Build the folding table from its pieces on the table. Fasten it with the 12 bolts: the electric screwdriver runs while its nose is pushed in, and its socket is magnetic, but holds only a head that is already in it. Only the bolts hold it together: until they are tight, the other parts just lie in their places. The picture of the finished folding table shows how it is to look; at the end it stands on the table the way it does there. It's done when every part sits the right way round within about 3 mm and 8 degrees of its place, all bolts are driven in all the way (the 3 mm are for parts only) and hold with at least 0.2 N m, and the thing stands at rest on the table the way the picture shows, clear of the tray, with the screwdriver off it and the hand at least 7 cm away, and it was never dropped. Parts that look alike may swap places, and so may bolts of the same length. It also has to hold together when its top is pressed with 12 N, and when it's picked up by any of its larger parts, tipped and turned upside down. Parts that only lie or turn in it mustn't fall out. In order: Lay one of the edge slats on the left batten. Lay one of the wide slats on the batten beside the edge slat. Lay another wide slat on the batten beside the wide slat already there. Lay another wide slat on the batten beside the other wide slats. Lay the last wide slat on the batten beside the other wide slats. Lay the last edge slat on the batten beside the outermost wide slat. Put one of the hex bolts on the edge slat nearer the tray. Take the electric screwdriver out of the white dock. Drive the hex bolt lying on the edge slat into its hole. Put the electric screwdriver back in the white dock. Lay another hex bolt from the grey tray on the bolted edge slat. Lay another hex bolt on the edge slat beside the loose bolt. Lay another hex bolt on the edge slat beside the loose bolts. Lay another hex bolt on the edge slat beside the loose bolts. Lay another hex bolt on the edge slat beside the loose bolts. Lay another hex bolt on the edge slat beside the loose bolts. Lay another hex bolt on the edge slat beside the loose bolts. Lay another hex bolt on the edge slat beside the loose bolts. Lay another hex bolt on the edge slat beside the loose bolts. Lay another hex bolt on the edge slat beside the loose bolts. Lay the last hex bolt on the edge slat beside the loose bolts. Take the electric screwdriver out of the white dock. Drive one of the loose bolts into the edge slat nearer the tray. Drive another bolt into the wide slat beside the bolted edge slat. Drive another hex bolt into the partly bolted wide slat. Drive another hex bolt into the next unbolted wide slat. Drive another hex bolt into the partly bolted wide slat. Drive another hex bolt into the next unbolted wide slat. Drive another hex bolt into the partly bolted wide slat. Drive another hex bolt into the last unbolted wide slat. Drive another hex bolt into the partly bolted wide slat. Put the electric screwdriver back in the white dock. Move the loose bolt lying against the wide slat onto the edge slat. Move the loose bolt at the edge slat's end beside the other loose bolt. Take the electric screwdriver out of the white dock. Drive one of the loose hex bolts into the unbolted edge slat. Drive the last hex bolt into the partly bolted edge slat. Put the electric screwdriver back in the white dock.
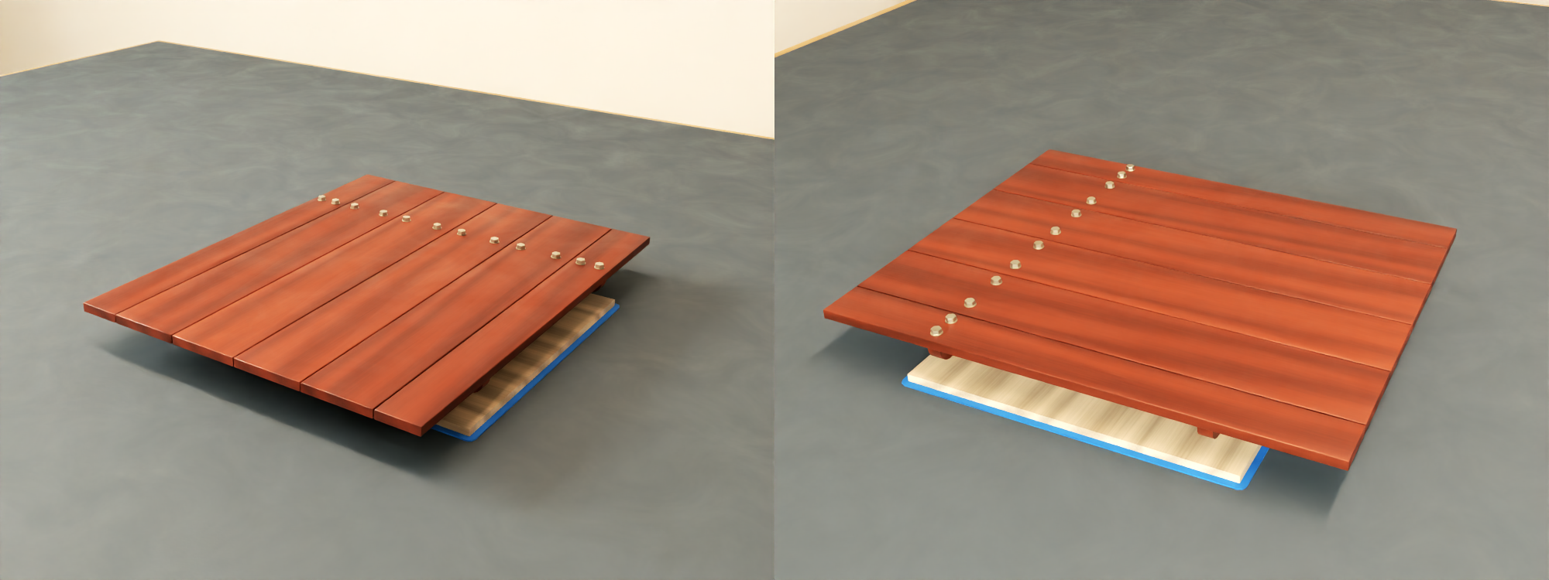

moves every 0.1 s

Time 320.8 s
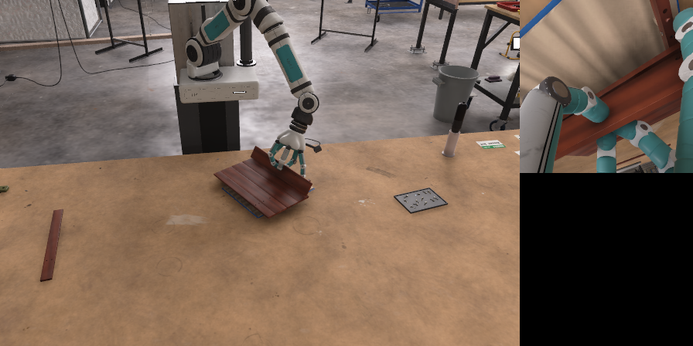C534 R516704550461587469433450445003t500490633i590471645m505509633r494507633l411471645e489575618

hold
Rm497494496r504495497
hold
Rm498495497
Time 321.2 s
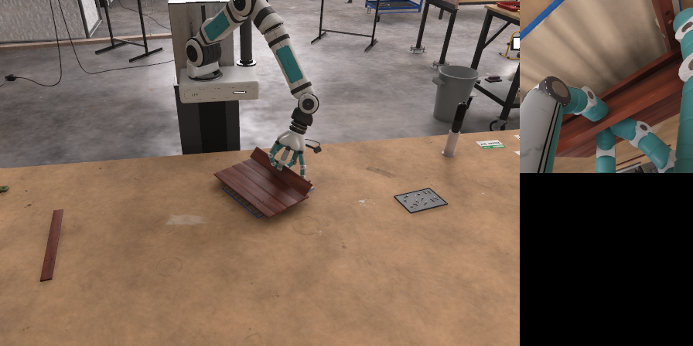C534 R516704550462587469433450445002t500490633i590471645m505508633r495506632l411471645e489575617

hold
R499500500500501500500t500504497m499497498r502497498
Rt500501500m500499500r500499500
Rt500499500m500501500r500501500
Ri502500499m500501500r499502500l498499499
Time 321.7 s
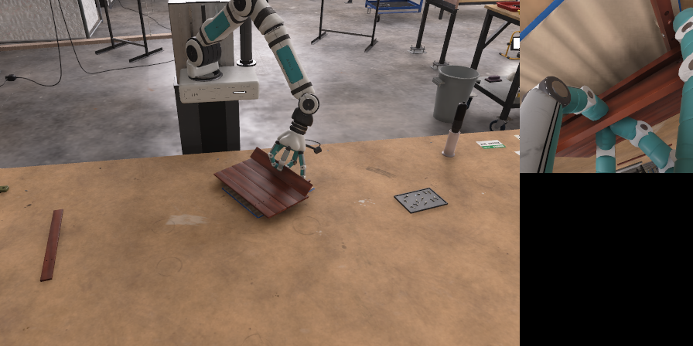C534 R516704550461587469432450446003t500489634i590471645m505508633r495506632l411471645e489575617

Rt500498500m501502500
Rt500498500r499502500
Rm501502500r499502500
Rt500499499
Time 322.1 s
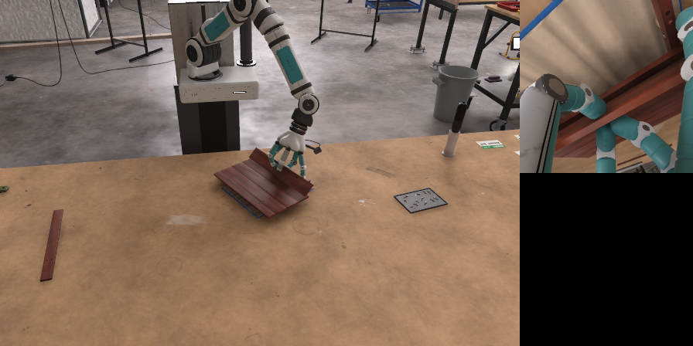C534 R516705550461587469432450446008t500487634i591471644m506510633r494509632l409471644e489575617

Rt500498499m501502500r498502500
Rt500497500m502502500r498502500
Rt500498500
hold
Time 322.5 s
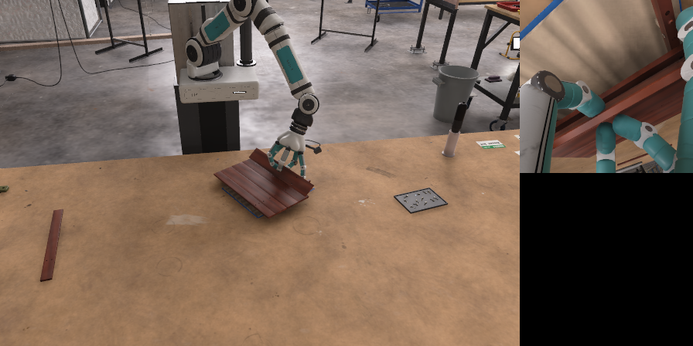C534 R516705550461587469432450446013t500484634i591471644m508512633r492511632l409471644e489575617

Rt500499499i506498497m501502500r498503500l494498497
Rt500497499i512496493m502503500r498504500l486496492
R499498500i513496492l484495490
Ri512496491l486495490
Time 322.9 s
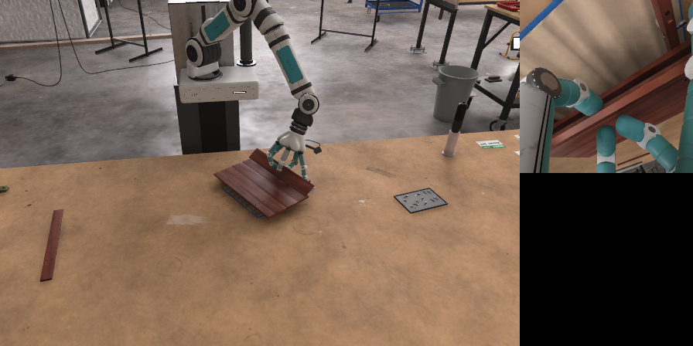C534 R516704550461587469432450446020t500481633i602467638m510514633r490514632l397467637e489575617

Rt500499500i510496492m502502500r498502501l491497493
Rt500497500i507497494m503503500r497504501l495498495
Rr498503500
Ri502500498l498499498
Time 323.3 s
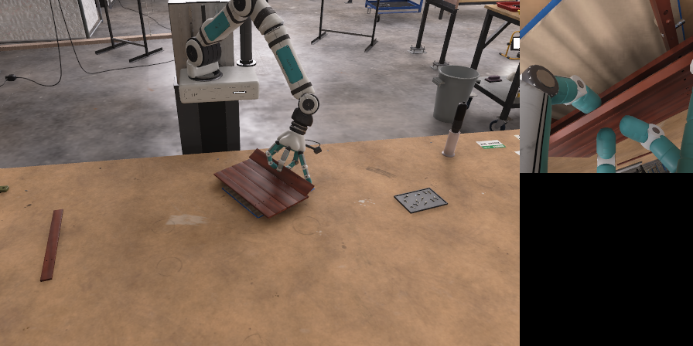C534 R516704550461587469432450446027t500478633i612463630m512517633r487517633l390464632e489575617

Rr499501500
hold
Rt500498500i503499497m501502500r499502500
Rt500496500m503504500r498504500
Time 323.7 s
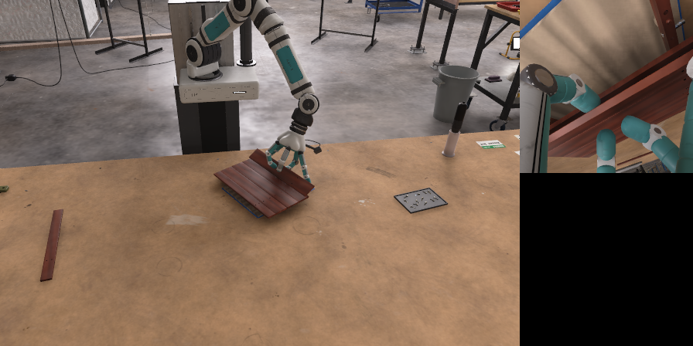C534 R516704550461587469432450446029t500477633i610464631m513518633r487518633l387463629e489575617

R498499500r498503500
Rt500498499
hold
hold
Rt500498500m501501500r498502500
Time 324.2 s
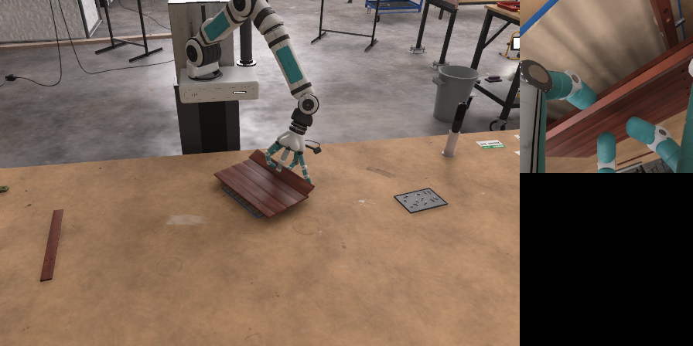C534 R515704550461587469432450446037t500473633i612464630m516522633r485521633l387463629e489575617

Rt500496500m503503500r497504500
Rt500496500
hold
hold
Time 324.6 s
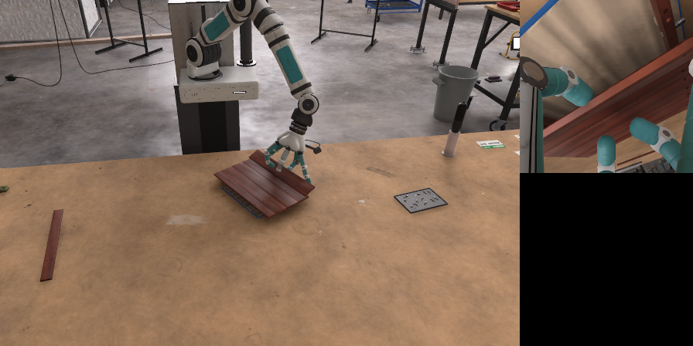C534 R515704550461587469432450446045t500469633i612464630m518524633r482525633l387463629e489575617

hold
R500500501
R501504502
R502507503t500497503m502503502r498503502
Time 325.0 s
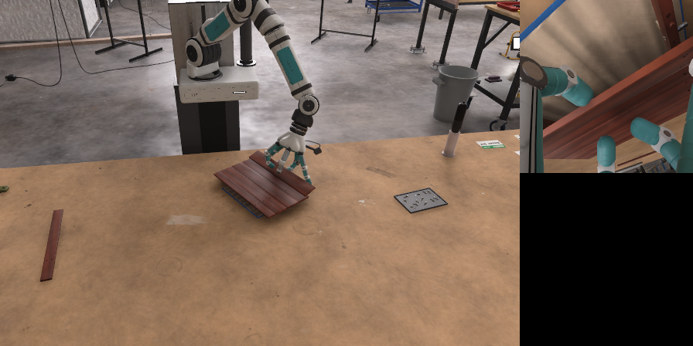C534 R516706550461587469432450446046t500469633i612464630m519525633r482525633l387463629e490576617

R501506502t500493507m504506506r496505506
R501504501t500492509m505507509r494508510
R500500501t500494508m504507509r495506509
R501498502
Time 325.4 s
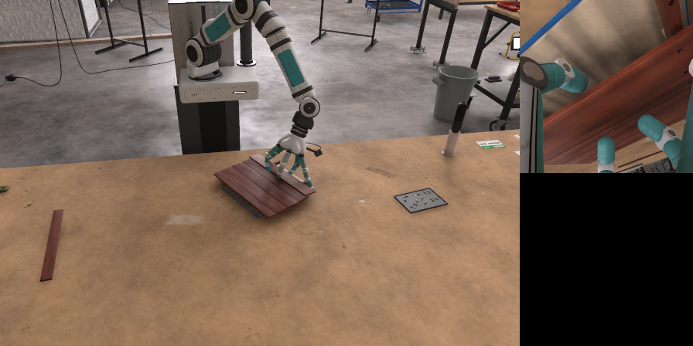C534 R516707550461587469432450446066t500460643i612464630m524533643r475534643l387463629e491577616

R504497505t500499501
R508498507
R509497509
R508495508t500498501
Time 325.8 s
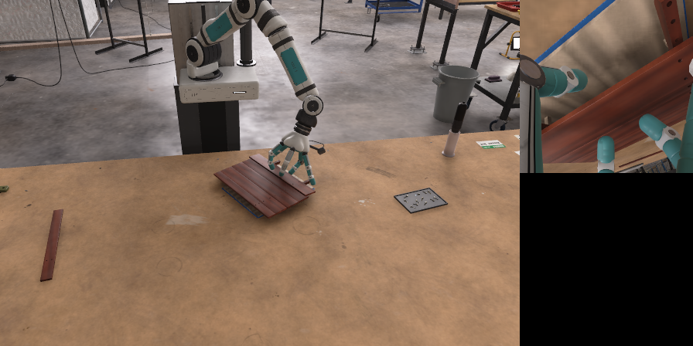C534 R520707553461587469432450446067t500459643i612464630m525534645r475534644l387463629e492577618

R505489506
R502484504
R500482503500500499500
R501482502501500498500
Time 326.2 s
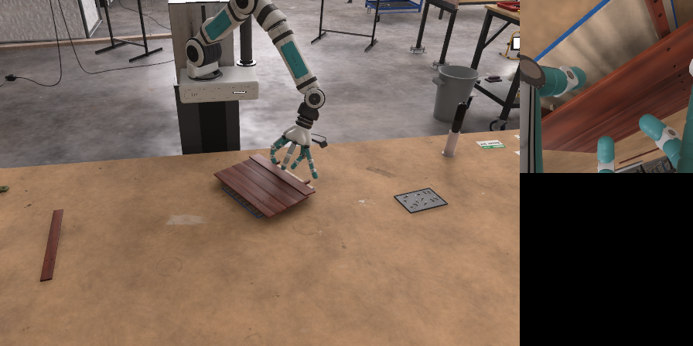C534 R521700554462587469432451446068t500458645i612464630m525534645r475534644l387463629e491574620

R502485502504500495500
R504487503507500492500
R505487504509500489500
R506486504511500487500
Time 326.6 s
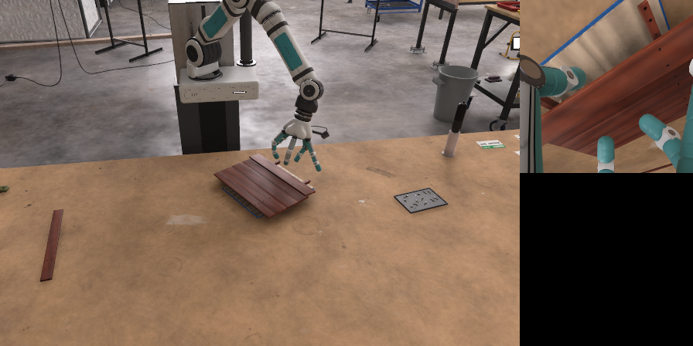C534 R524695556474594479427466441068t500458645i612464630m525534645r475534644l387463629e486569622

R506486504512500486500
R506486503511500486500
R506486503511500486500
R506488503510500488500
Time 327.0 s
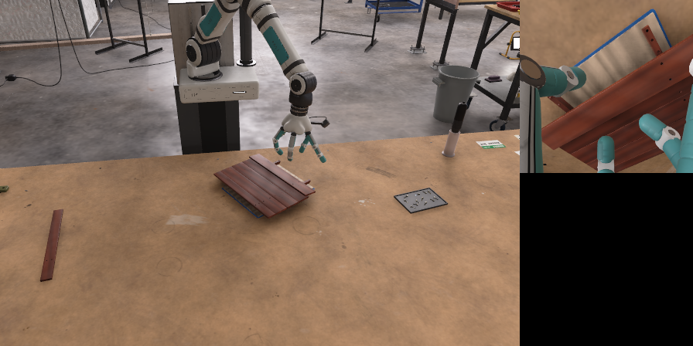C534 R528690557493600494422491438068t500458645i612464630m525534645r475534644l387463629e479565621

R504490501507500490500
R502493501505500494500
hold
R499499501501500499500
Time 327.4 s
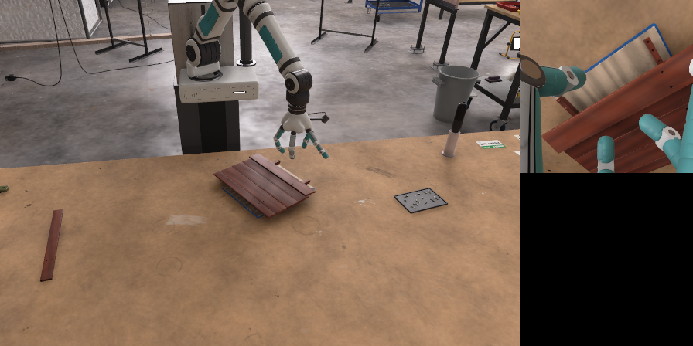C534 R529688558500600500422500437068t500458645i612464630m525534645r475534644l387463629e476564620

hold
hold
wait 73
R498500501
R494504498
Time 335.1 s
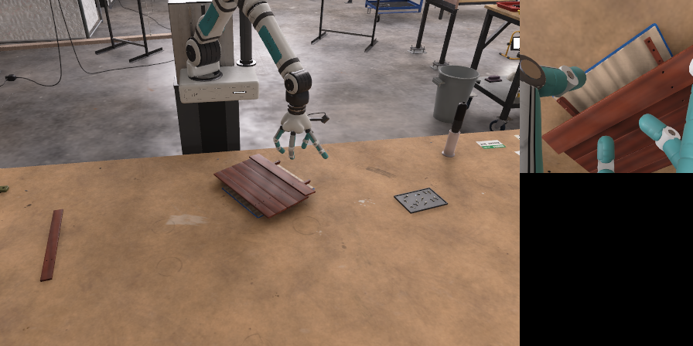C534 R529688558501600500422501437068t500458645i612464630m525534645r475534644l387463629e476564620

R489511495
R481520490
R476526487
R476526486499501500500
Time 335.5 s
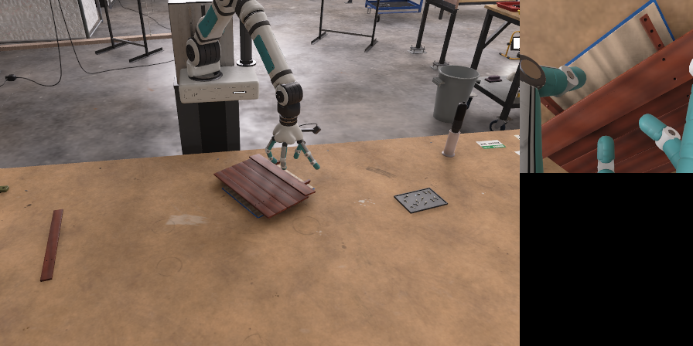C534 R521697553501600501422501438068t500458645i612464630m525534645r475534644l387463629e475567616

R479523489
R486518494
R494514499
R501509502
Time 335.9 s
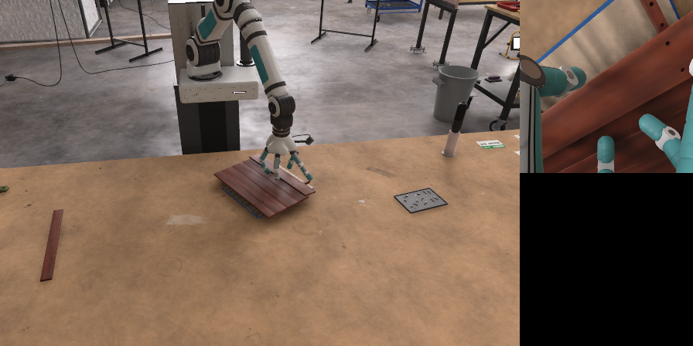C534 R516705550500600500421500438068t500458645i612464630m525534645r475534644l387463629e475571611

R504504504
R506500505
R505499506
R505499506
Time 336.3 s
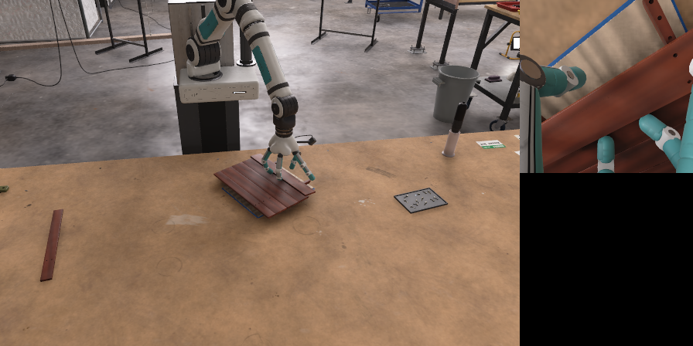C534 R519706552500600500421500438068t500458645i612464630m524534645r475534644l387463629e477571611

R505499505
R505499505
R503499504
R500497501
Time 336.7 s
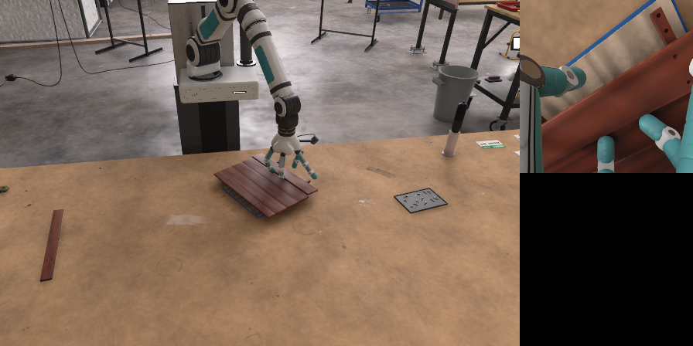C534 R521706554500600500422500438068t500458645i612464630m524534645r475534644l387463629e478571612

R497494499
R496489499
R497484500
R503480503
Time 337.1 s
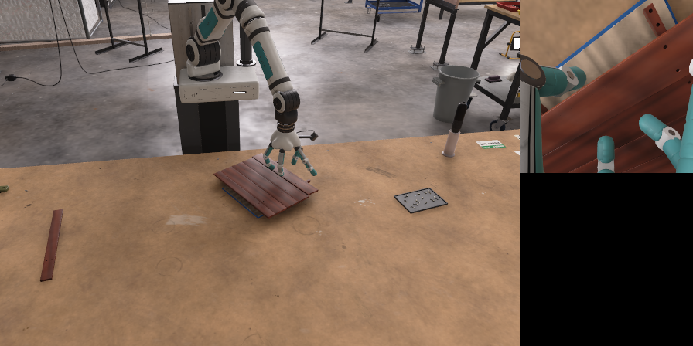C534 R520701553501600500421500438068t500458645i612464630m524534645r475534644l387463629e476569613

R509478507
R517474511
R522472514
R520476512
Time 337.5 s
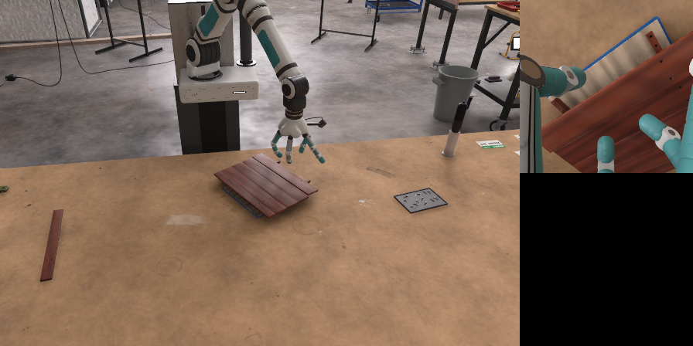C534 R528691558500600500422500438068t500458645i612464630m524534645r475534644l387463629e476565619

R513483508
R506491504
hold
R499499501
hold
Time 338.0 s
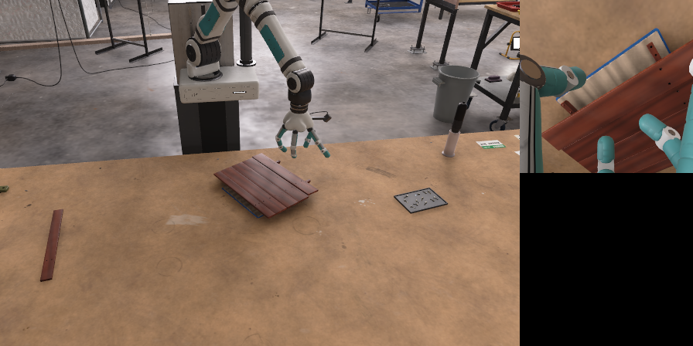C534 R531688559500600500422500438068t500458645i612464630m524534645r475534644l387463629e477564621

hold
hold
R499499501
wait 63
R498500500
R493503499499500501500
R487506497499500502500
R483508496498499502500
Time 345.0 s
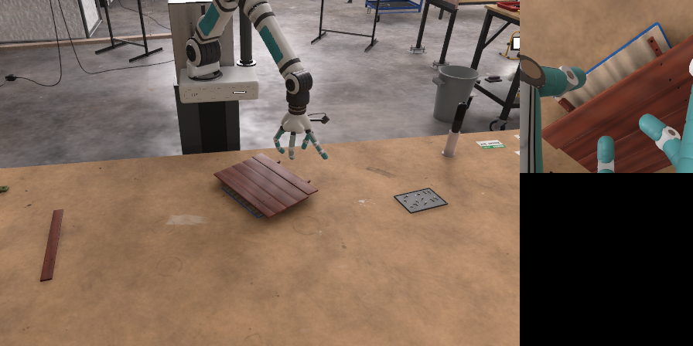C534 R528689558499600499422499438068t500458645i612464630m524534645r475534644l387463629e476564621

R482509495498499502500
R482509495498500503500
R482509495497500503500
R483509495497500503500
